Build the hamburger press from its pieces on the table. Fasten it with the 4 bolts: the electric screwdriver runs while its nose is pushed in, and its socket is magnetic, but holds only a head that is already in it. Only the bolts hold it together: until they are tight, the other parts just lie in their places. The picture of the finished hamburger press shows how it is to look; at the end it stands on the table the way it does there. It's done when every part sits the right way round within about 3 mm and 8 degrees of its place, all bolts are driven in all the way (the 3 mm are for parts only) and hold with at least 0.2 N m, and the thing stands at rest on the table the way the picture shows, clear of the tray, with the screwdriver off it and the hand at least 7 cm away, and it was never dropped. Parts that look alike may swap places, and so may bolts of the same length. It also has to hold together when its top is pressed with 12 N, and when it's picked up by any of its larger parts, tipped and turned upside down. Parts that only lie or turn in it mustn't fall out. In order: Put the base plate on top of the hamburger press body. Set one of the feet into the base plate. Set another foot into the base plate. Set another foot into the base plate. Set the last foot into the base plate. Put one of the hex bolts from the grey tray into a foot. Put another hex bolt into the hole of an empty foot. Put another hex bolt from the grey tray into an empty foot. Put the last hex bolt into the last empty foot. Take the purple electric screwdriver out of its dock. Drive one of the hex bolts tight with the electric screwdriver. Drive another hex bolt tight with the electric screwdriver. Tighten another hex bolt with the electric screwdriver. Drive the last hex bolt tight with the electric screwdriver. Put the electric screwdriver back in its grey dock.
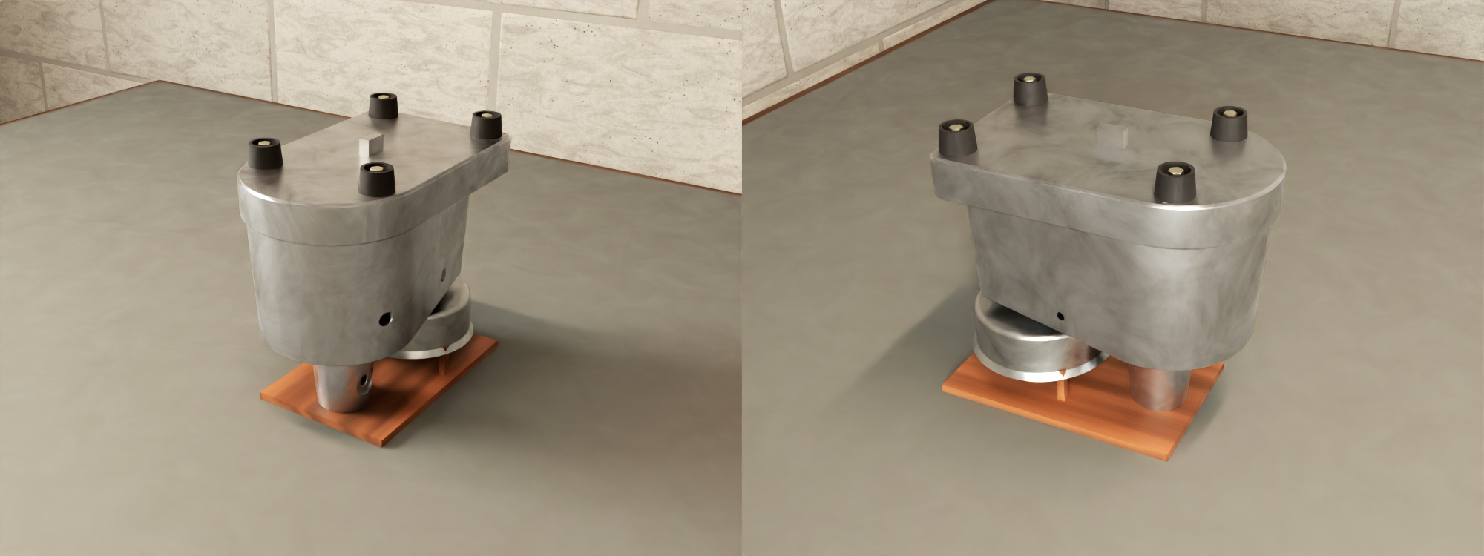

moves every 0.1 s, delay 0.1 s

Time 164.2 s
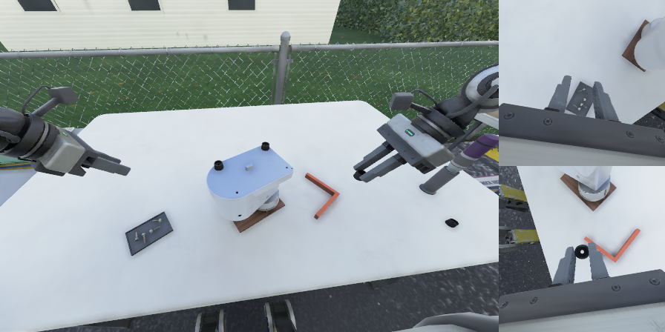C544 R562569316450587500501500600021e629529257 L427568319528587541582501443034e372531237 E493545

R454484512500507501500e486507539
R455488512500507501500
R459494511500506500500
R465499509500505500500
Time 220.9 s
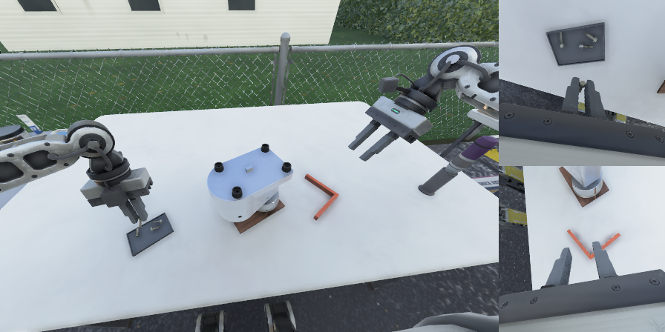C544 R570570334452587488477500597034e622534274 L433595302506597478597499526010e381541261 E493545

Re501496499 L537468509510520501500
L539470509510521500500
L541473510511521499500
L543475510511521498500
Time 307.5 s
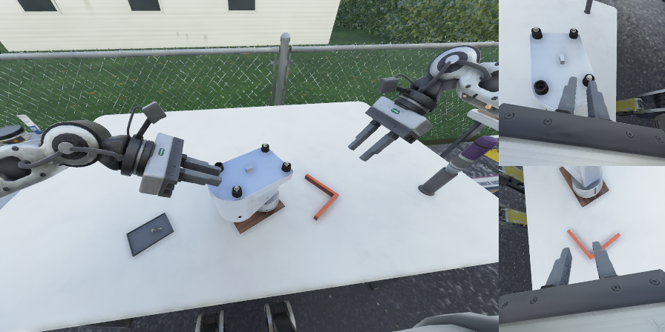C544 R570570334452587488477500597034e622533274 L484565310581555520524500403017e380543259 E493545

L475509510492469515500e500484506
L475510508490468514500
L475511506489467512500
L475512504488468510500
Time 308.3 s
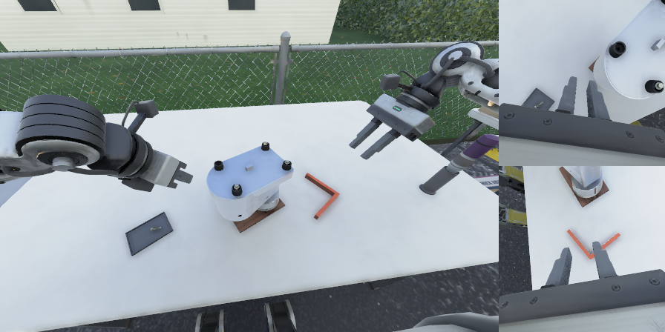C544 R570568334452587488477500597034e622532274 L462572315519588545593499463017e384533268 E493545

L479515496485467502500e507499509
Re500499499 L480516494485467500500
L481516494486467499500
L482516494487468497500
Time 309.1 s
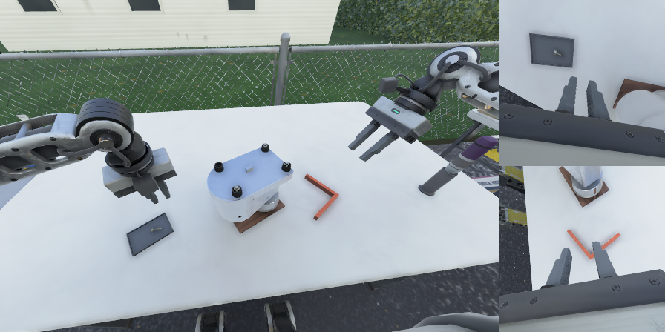C544 R570570334452587488477500597034e622534274 L445587310496600508581499558017e385538269 E493545

L485516494492466491504
L486516495494466490500
L486516496496467490500
L486517496497467490497
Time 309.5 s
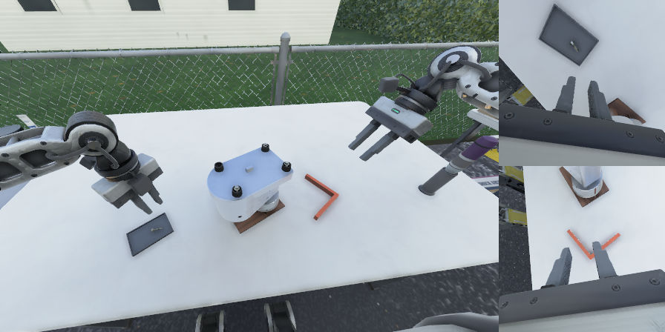C544 R570569334452587488477500597034e622534274 L439594307509600497542499591021e381541261 E493545

L486518497498467490500
L486519498500468490500
L486520498501470491500
L488520498501474493500
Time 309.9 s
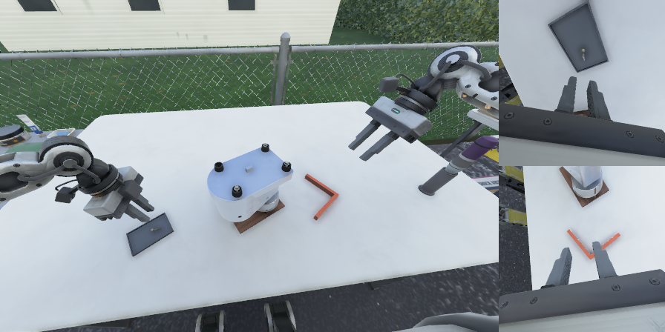C544 R570569334452587488477500597034e622534274 L433602306525597503493499600018e375542248 E493545

L490519499501480494500
L493516499501487496500
L495511500501494498500
L497506500501498500500
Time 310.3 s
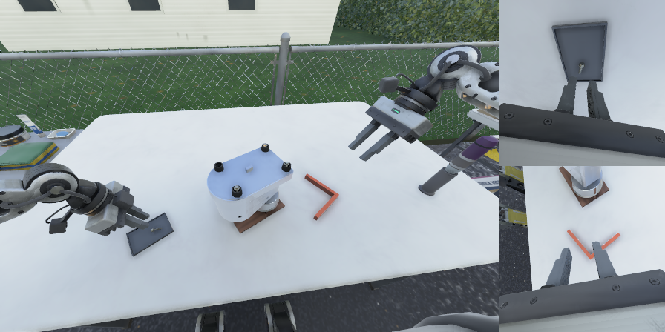C544 R570569334452587488477500597034e622534274 L428610305531594513463500593018e373541239 E493545

hold
L500500500500500500500
hold
hold
hold
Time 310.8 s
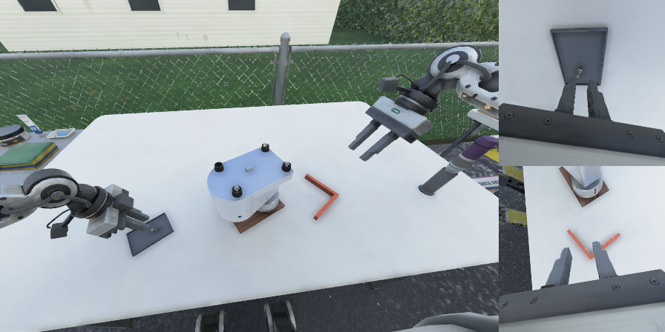C544 R570569334452587488477500597034e622534274 L427611306531594514461499592018e373542238 E493545

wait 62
L501502500500501500500
L502506499500502500500
L503511499500503500500
L504515499500505500500
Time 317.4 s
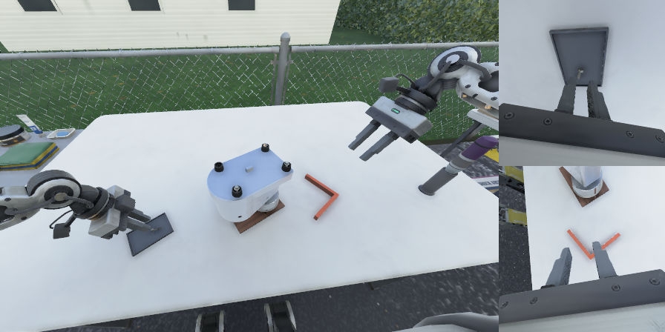C544 R570569334452587488477500597034e622534274 L428613305532594513463499593018e373542239 E493545

L504516499500505500500
L502513499500503500500
L501509499
L501507499500501500500
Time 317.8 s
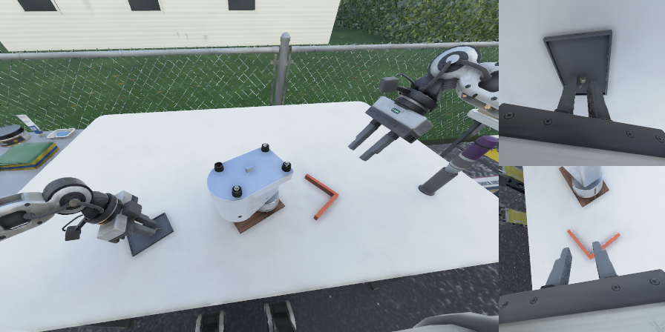C544 R570569334452587488477500597034e622534274 L429619305532594512468499595018e374545241 E493545

L500505500
L500503500
L500502500
hold
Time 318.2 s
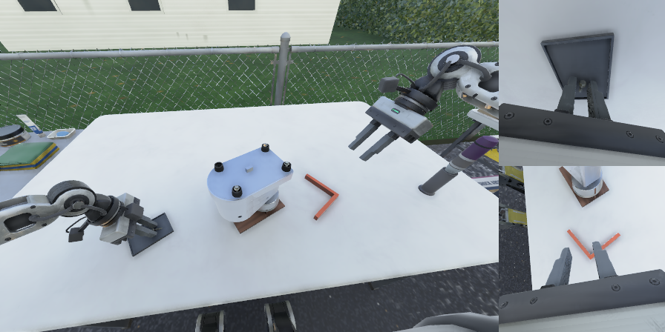C544 R570569334452587488477500597034e622534274 L429621305533594511469499595018e375546241 E493545

L500500500500500500481
hold
hold
hold
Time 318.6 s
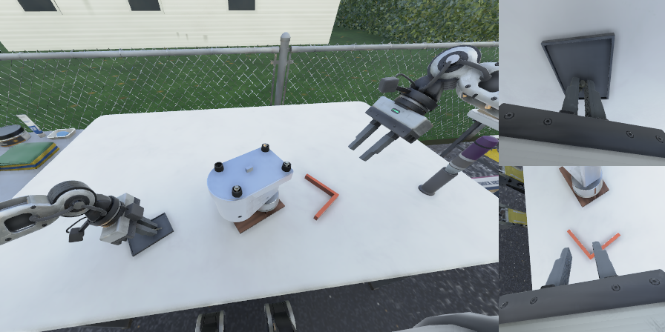C544 R570569334452587488477500597034e622534274 L429621305533594511469499595010e375546241 E493545

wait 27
L500499500
L500496500
L500488500500501501500
L500479500499504501500e498490502
L502471500499509502500
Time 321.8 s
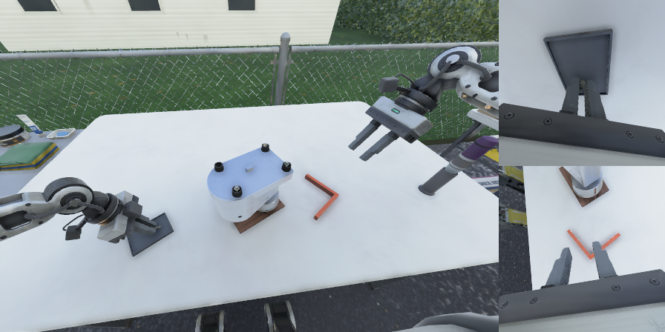C544 R570569334452587488477500597034e622534274 L429617305532594511470499595010e374545241 E493545

L504464500499514504500
L507461501499521506500
L509461502500528508500
L511463502501533509500
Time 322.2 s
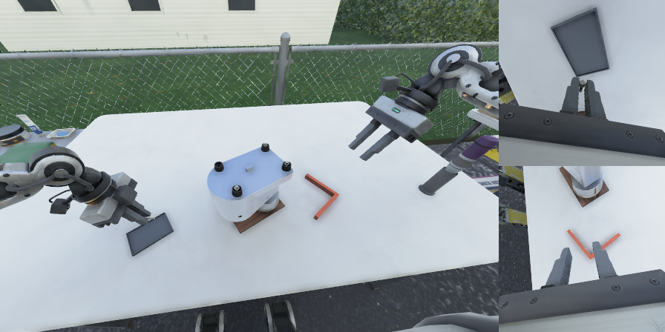C544 R570569334452587488477500597034e622534274 L432601305527596502496499600010e374541245 E493545

L512467503502534510500
L513472505503535510500
L514475506504535509500
L514477507505535508500
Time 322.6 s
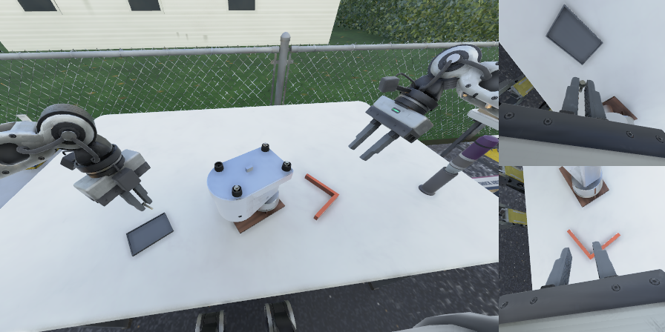C544 R570569334452587488477500597034e622534274 L437587307511599496547499588010e379539257 E493545

L514479508506535508500e513489524
L515481508507534507500
L516482509508533505500
L517483509509534504500
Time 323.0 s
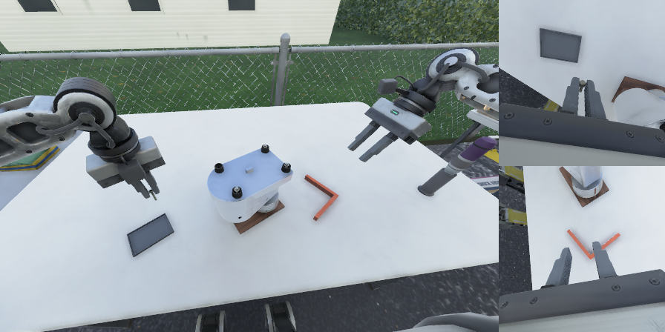C544 R570570334452587488477500597034e622534274 L443579310499600503585499553010e384536268 E493545

L518483509510535503500
L519484510510535502500
L520484510510535500500
L521484509510535499500
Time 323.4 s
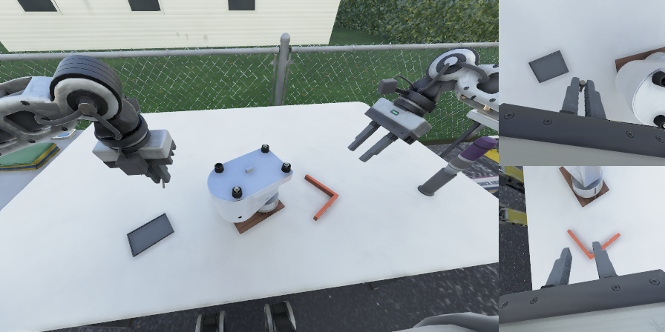C544 R570570334452587488477500597034e622534274 L451572315500598518600500502010e388534273 E493545

L523485509510535498500
L524486509509535496500
L524488508509535495500
L525491508508534494500
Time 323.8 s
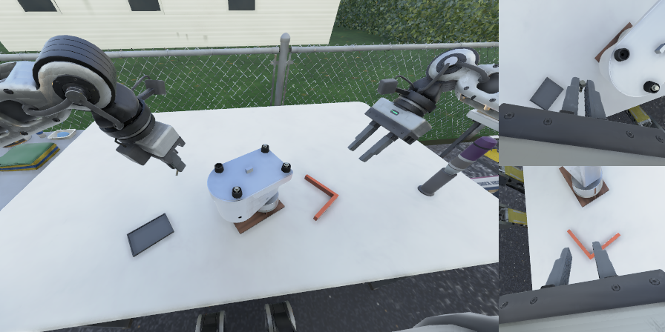C544 R570570334452587488477500597034e622534274 L462565318516595528587499451010e389533275 E493545

L526494508507532494500
L525498508506528494500
L523501507505523495500
L518504505503516496500e506504506
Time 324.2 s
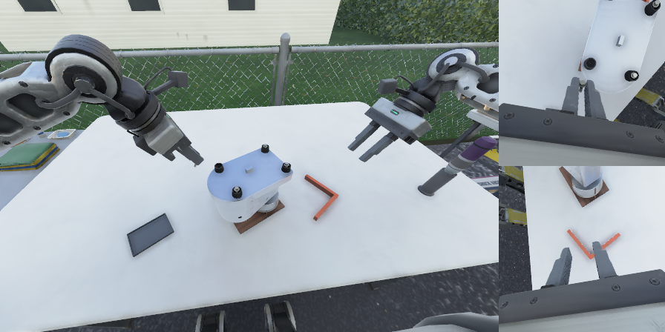C544 R570570334452587488477500597034e622534274 L472563322536590525557500418010e391536276 E493545

L513505504502509497500
L507504503501504499500
hold
hold
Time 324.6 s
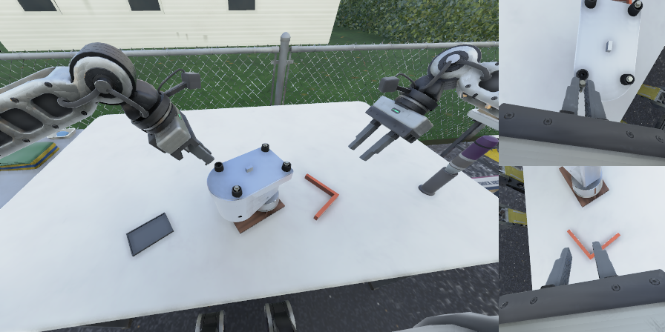C544 R570569334452587488477500597034e622534274 L477564323542588522546501411010e393536279 E493545

hold
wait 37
L504501501501501501500
L511503505505501502500
L515504507506500503500
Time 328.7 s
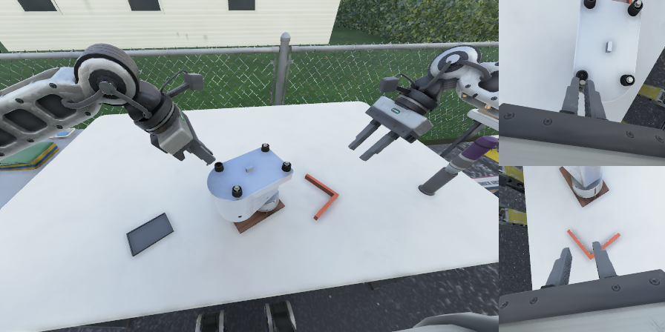C544 R570569334452587488477500597034e622534274 L479565324541588523545502411010e394537279 E493545

L514505506
L509506505
L504506502
L501505500
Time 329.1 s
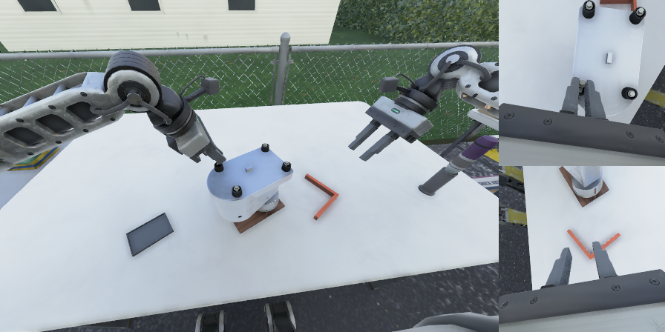C544 R570569334452587488477500597034e622534274 L484567326539588527545507411010e398537283 E493545

L500504500
L500504501
L499502502
L499501502
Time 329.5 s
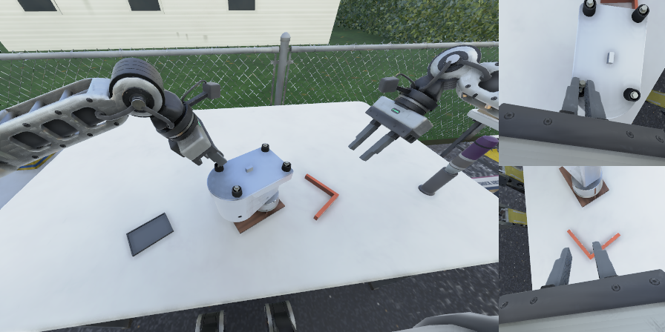C544 R570569334452587488477500597034e622534274 L484569327539588527546507411010e398538283 E493545

hold
L501501499
L503500497
L503500497502501497500
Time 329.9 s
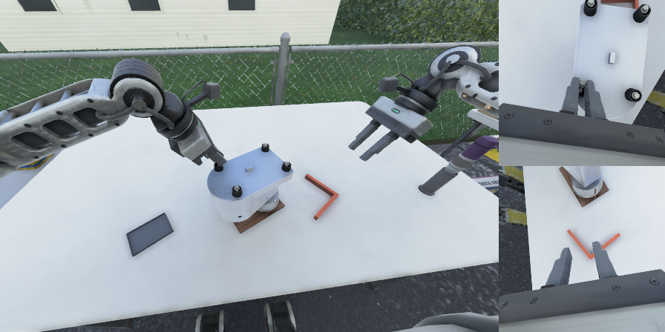C544 R570569334452587488477500597034e622534274 L484569327539588527546507411010e398538283 E493545

L500500498505501490500
L497500498507501485500
L496499499508502483500
L496500500509502483500
